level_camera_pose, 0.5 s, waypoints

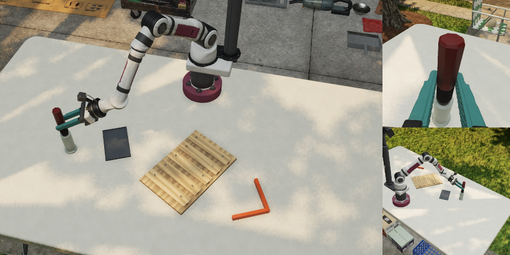R -457 1088 906, -90 42 -8, -9 0 100, 28. Camera 1241, 1 77 63, 100 -1 0
R386772477410542492491500600028

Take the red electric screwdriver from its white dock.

R386760477410542492491500600000
